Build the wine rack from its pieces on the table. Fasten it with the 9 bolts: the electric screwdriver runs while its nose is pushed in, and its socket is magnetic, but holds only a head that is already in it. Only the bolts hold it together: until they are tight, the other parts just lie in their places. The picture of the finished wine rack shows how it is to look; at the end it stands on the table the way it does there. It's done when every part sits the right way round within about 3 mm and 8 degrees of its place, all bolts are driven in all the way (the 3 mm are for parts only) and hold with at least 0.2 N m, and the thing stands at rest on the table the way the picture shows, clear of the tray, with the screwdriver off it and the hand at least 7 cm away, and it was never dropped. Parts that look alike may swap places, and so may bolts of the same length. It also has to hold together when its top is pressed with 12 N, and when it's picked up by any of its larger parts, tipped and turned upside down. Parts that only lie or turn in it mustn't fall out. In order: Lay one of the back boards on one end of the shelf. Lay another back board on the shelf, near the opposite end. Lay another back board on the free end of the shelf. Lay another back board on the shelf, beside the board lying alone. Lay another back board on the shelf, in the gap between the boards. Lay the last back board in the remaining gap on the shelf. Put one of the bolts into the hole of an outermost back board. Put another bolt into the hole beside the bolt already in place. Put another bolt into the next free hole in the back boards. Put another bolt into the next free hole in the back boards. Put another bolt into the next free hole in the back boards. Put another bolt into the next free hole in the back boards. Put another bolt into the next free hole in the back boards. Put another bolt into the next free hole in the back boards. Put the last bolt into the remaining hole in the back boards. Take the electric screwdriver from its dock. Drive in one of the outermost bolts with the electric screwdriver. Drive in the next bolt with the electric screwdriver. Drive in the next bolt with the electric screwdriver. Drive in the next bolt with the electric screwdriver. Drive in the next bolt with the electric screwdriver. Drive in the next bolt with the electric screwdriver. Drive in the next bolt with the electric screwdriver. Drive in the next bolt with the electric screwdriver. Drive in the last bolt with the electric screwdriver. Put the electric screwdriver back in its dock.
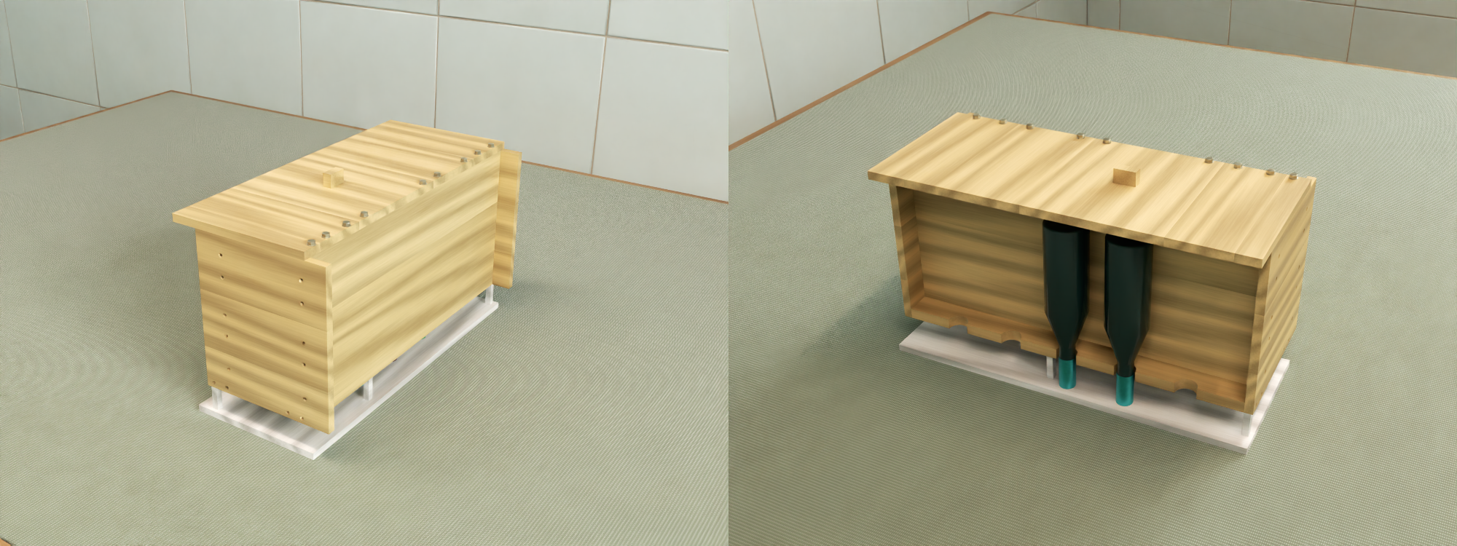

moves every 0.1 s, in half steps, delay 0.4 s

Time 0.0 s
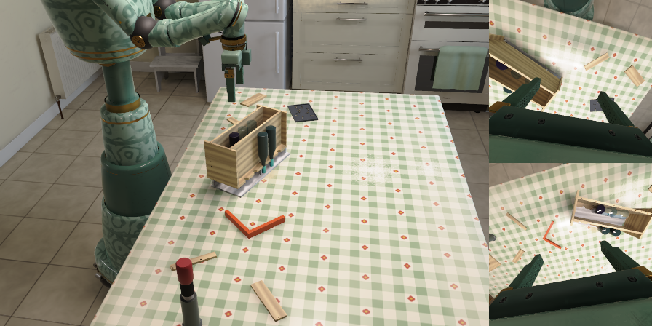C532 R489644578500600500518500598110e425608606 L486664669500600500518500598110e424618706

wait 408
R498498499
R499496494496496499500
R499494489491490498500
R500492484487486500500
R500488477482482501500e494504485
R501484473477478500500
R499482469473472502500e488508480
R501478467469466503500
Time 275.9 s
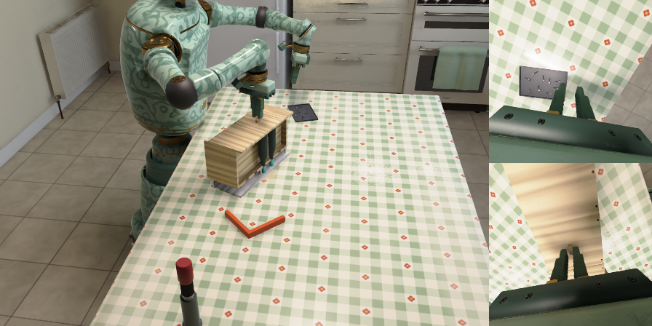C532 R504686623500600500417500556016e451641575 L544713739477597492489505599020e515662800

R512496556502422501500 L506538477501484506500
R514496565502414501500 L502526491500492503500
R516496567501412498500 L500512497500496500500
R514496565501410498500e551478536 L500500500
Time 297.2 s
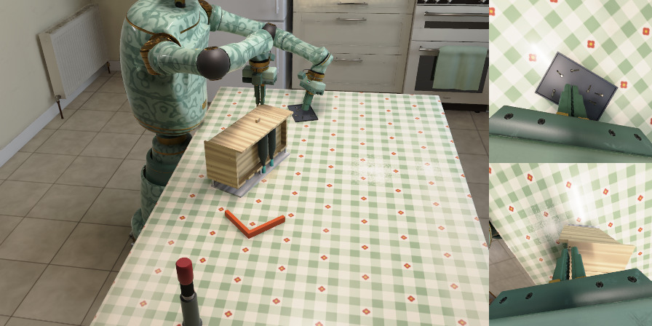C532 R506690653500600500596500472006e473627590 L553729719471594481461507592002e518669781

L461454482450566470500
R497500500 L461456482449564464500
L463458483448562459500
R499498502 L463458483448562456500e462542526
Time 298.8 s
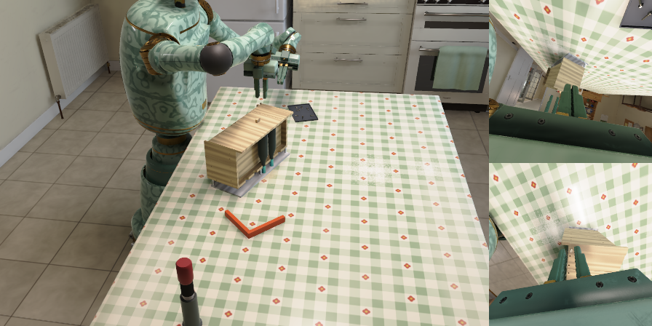C532 R509685660500600500596500472016e478624595 L525693704476549416597505475002e494696798

R528488587
R526490580
R523492570
R517498552
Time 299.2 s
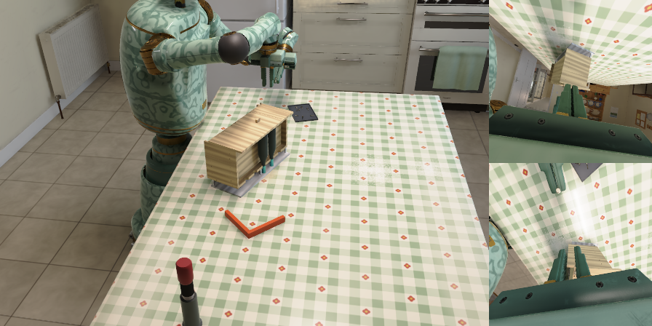C532 R516682679499600499596500472016e490622612 L522689697475547415596500472002e495697794

R511502534
R505504517
hold
hold
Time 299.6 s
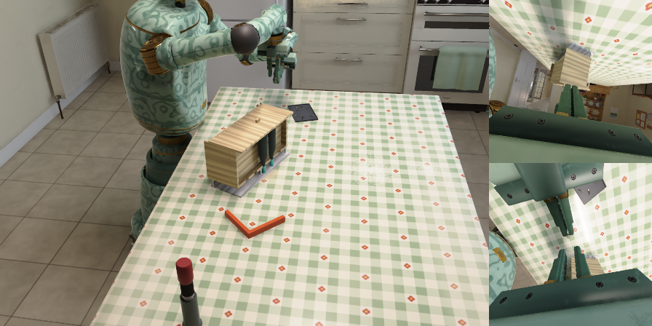C532 R521681693499600499596501472016e496621626 L523689697475547415596500472002e495697794

R501498498
R500498500
hold
hold
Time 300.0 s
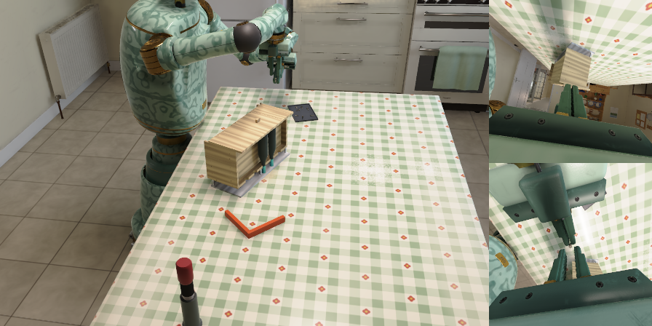C532 R522681696500600500596500472016e496622628 L523689697475547415596500472002e495697794

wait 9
R500500500500500500496
R498506499
R498516496
R500518497
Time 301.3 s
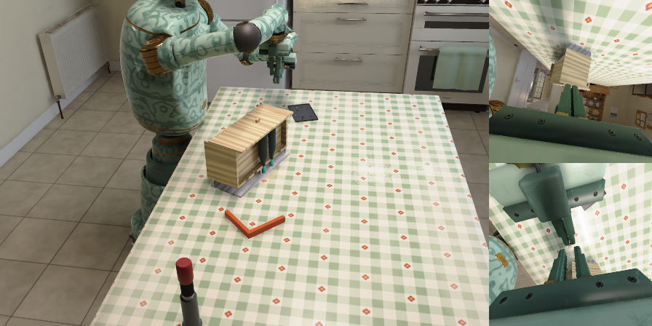C532 R522681696500600500596500472016e496622628 L523689697475547415596500472002e495697794

R498514499
R497510500
R499508502
R500504500
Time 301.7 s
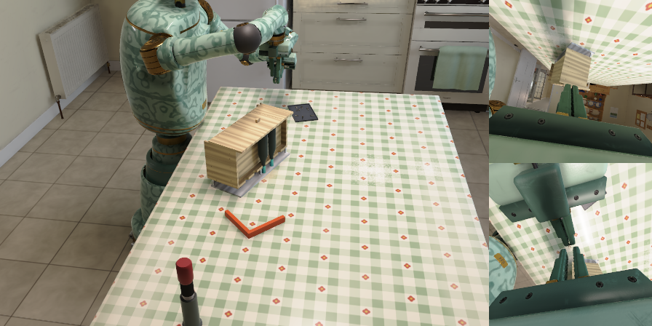C532 R522684695500600500596500472012e497623628 L523689697475547415596500472002e495697794

hold
R498500499500500500495
hold
R500500500500500500497
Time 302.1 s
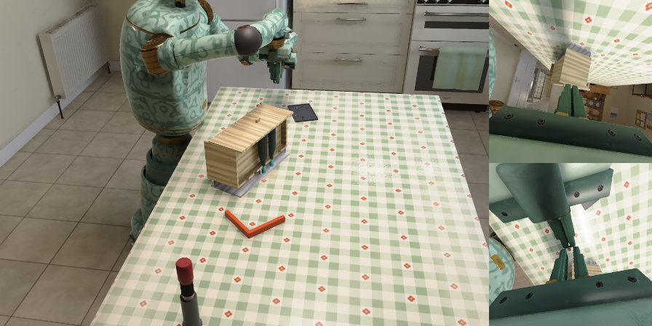C532 R522686695500600500596500472012e497624628 L523689697475547415596500472002e495697794

hold
hold
hold
hold
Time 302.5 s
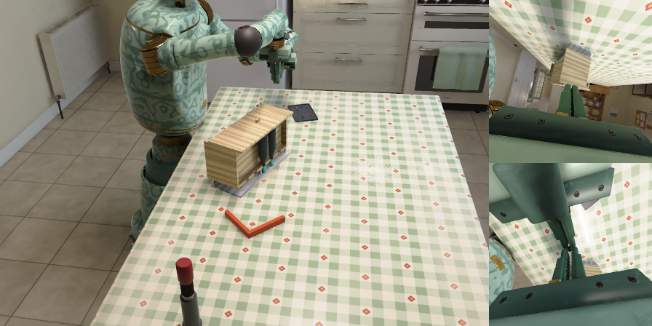C532 R522686695499600500596500472006e497625628 L523689697476548415596500472002e495697794

hold
L497498500500500500518
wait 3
R497498500
hold
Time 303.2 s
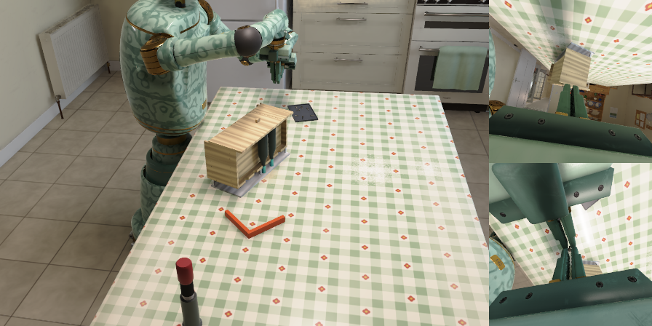C532 R522686695499600500596501472006e497625628 L522689697476548415596500472020e495697794

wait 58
R498494496 L502502507
R494480485 L507508526
R485472465 L512514540503498502500
R473480435 L518522542511492512500
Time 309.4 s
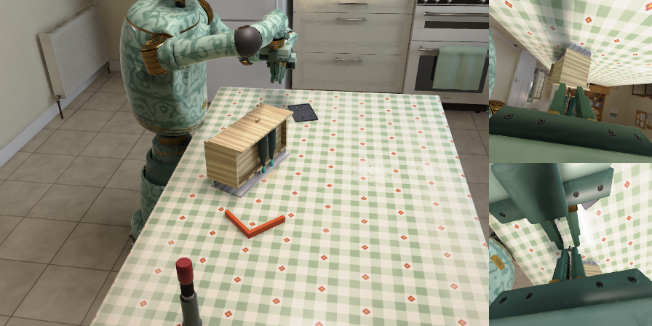C532 R522686695499600500596500472006e497624628 L522689697476548415596500472020e495697794

R466492411 L521532537523484523500e504484524
R462498400 L522536530534474537500
R461500402 L523538526544466548500
R461500405500500500500 L526540526548464552500
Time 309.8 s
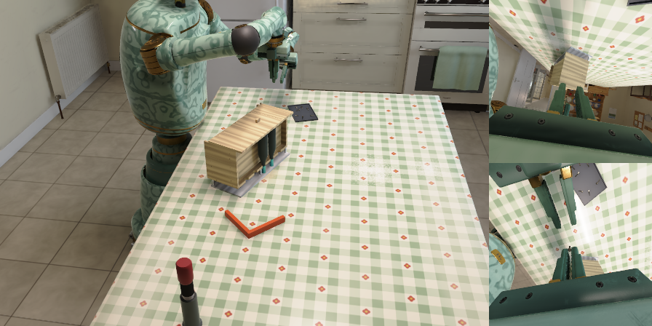C532 R518682687500600500596500472006e493622619 L525693705476550417597505475020e494695799

R462502406 L527542527550460553500
R466504414 L529544528551454548500
R472506429 L528544530553450542500
R482512452 L528542530553448540500
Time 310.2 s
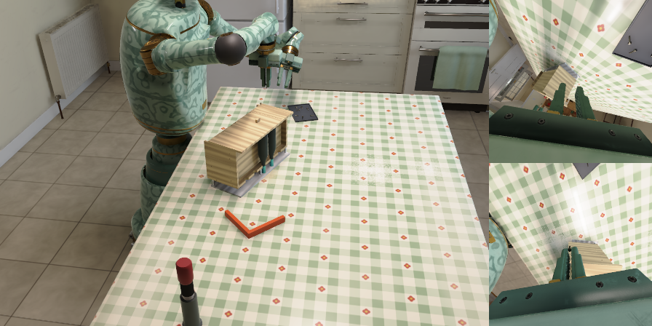C532 R510682666501600501596500472006e481622600 L531701711475565429592540504020e500688802

R488516473 L529542528553446537500
R496516489 L529542528554446535500
R498512496 L526540528552446531500
L526536528551446523500
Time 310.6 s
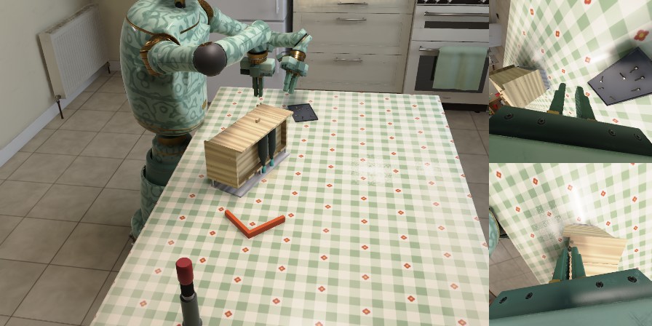C532 R504683651500600501596500472006e469624588 L537711717472581448564556553020e507678801

L523534526549448519500
R499500502 L517528521543454517500e517486465
L513526516537460512500
L508526512531466507500
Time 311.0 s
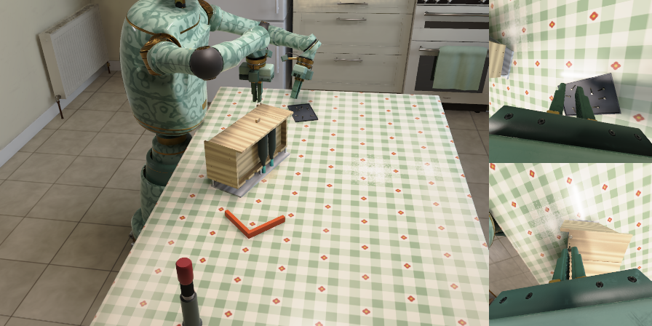C532 R504686650500600500596500472006e468625587 L543720723469590471523537590020e514671795

L504522508525474504500
L502516504519482502500
L500510503513488500500
L499504502506494499500
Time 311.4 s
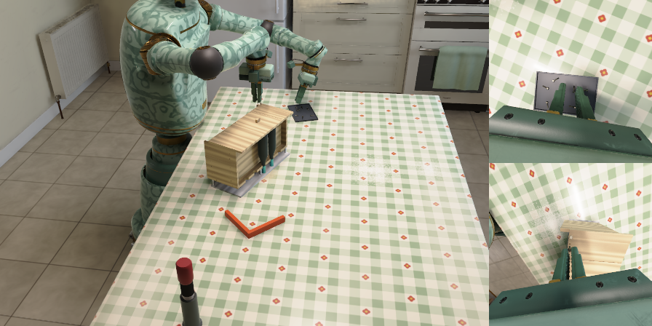C532 R504686650500600500596500472006e469625587 L547727727467593487490510599020e517669788

L498500499
hold
hold
hold
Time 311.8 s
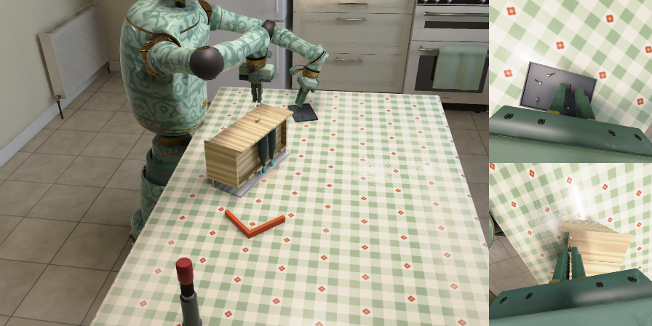C532 R504686650500600500596500472006e469625587 L547729727467594493480500598020e518668785

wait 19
L499500502500500500489
R500506500 L492510501500498500500
R499512502 L486522499
R499512502 L487522500
R500510500 L493516499
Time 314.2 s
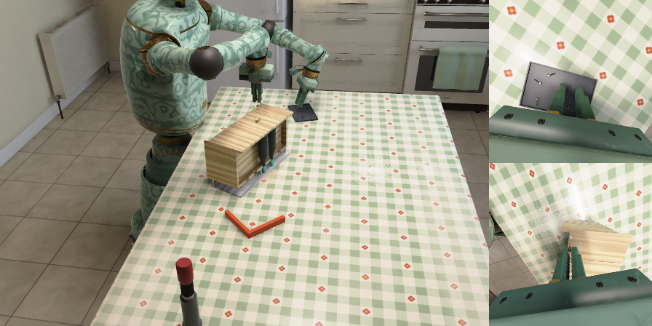C532 R504686650500600500596500472006e469625587 L547729727467594493481500598020e518668785

R498508499 L496512499
R497506498 L497510500
R496504499 L499506502
R497504500
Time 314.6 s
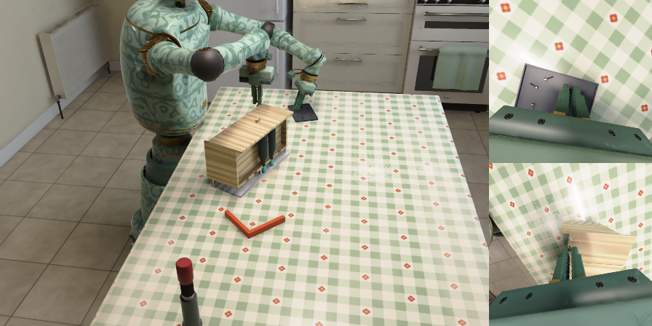C532 R504689650500600500596500472006e469627587 L545734727467594493480500598008e517671786

hold
hold
L498500499500500500493
hold
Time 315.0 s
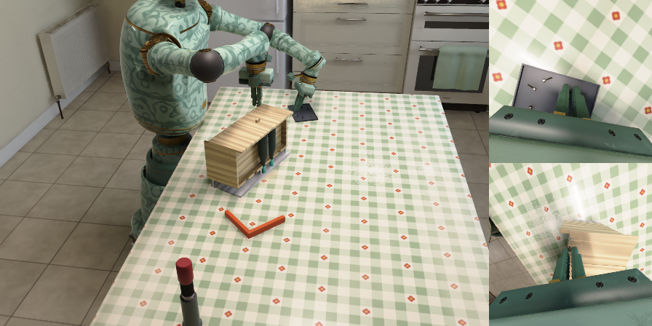C532 R503690650500600500596500472006e469627586 L544735727467594493480500598008e517671786

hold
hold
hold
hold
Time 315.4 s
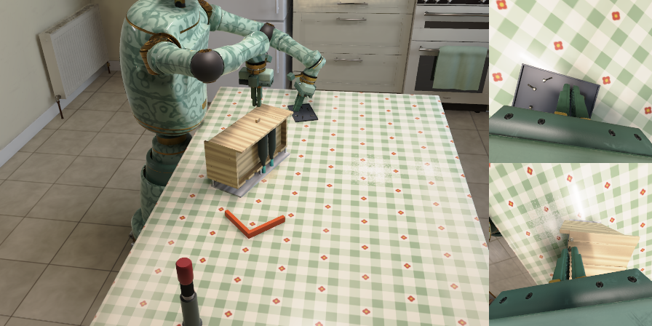C532 R504690650500600500596500472006e469627586 L544735727467594493480500598002e517671786

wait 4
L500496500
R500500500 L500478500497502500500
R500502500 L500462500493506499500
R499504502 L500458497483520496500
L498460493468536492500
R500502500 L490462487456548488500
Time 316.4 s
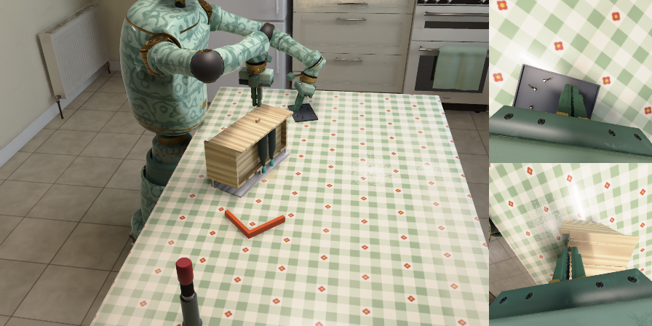C532 R504690650500600500596500472006e469627586 L545733727467594492480501598002e517670786

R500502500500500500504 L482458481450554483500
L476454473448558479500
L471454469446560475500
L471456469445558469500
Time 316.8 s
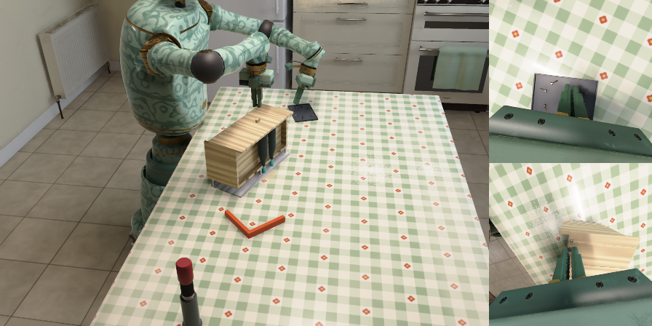C532 R504691650500600500596500472006e469628587 L544725725469593480505523597002e515670792

L474456472446556465500
R497498500 L474454472446554462500e466542517
R497496500 L472454470446554462500
R500492500 L471454469448550456500
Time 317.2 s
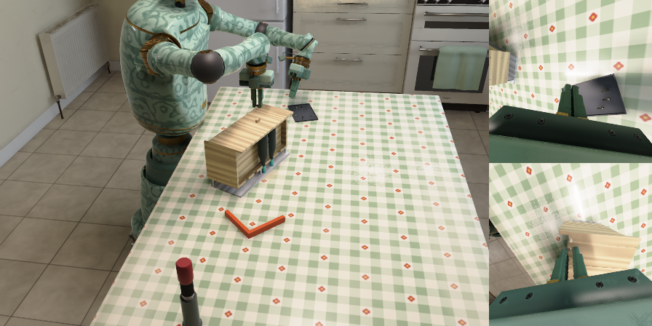C532 R504691650500600500596500472010e469628587 L538715719472585456551552569002e509676800

R500488500 L472454470449546452500
R500484500 L473456473450542450500
R500482503500500500506 L474458474453536450500
R506480518 L477464477458532453500
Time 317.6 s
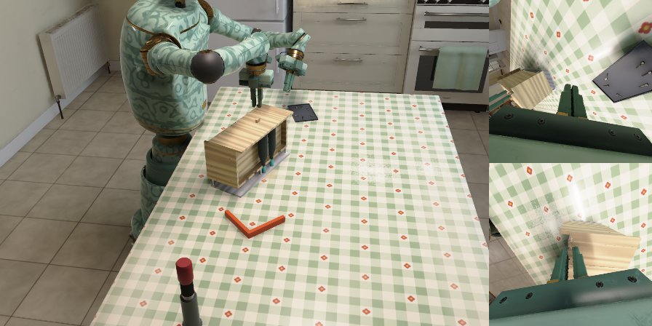C532 R504691650500600500596500472010e469628586 L532705713474572435585549520002e502684803

R513478538 L482470478464528461500e475540477
R523480564 L481472469476518476500
R531484583 L480474461487508487500
R534486591 L483480461
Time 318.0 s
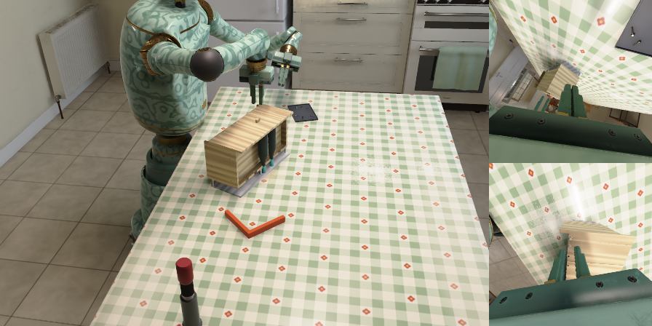C532 R504687651500600501596500472016e470626588 L527696707477555420597515482002e495693802

R535488594 L489486466498502499500
R535488594 L495492481
R534488591
R531490586
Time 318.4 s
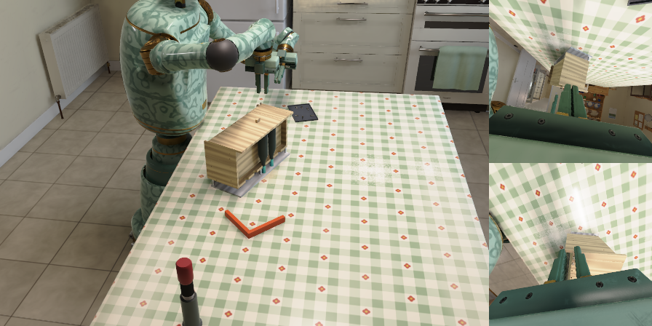C532 R511683667499600500596500472016e483623601 L523691700476548416596500473002e495697796

R527492575
R520500555
R513504536
R505504517
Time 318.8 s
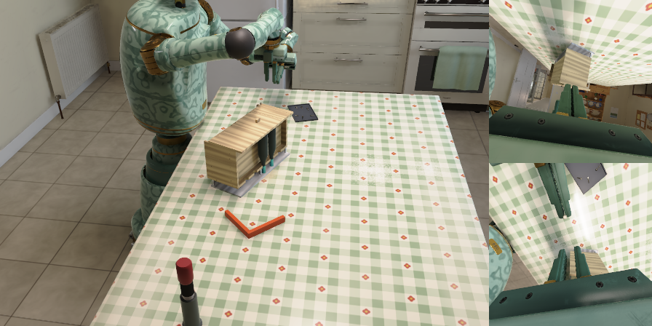C532 R518681687499600500596501472016e493621619 L523690697475548416596500472002e496697794

hold
hold
hold
hold
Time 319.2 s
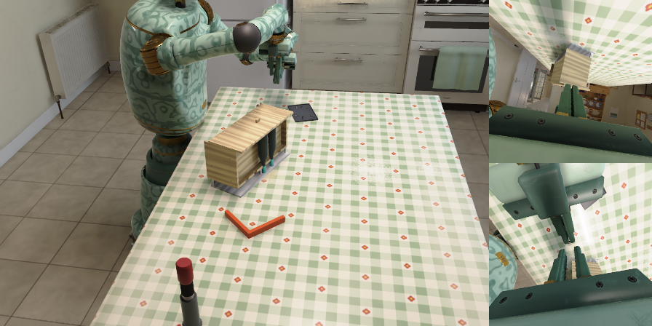C532 R522681696499600500596501472016e496622628 L523690697475548416596500472002e496697794

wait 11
R500502500500500500496
R500512500
R499520502
R499516502
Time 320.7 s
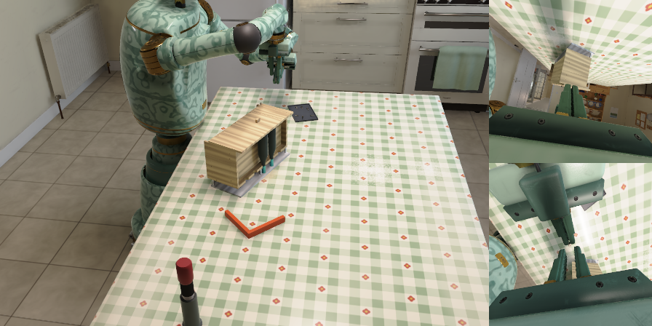C532 R522681695500600500596500472016e496622628 L523690697475548416596500472002e496697794

R498510499
R498508499
R498508499
hold
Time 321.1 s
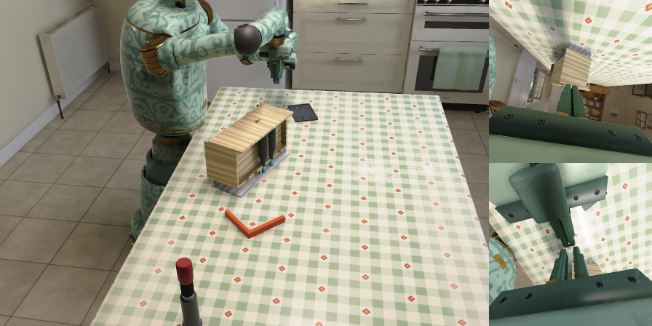C532 R522685696500600500596500472012e497624628 L523690697475548416596500472002e496697794

hold
R499498502500500500495
hold
R500500500500500500497
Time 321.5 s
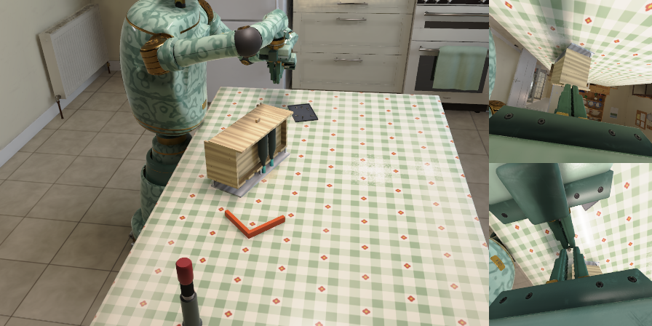C532 R522686695500600500596500472012e497625628 L523690697475548416596500472002e496697794

hold
hold
hold
hold
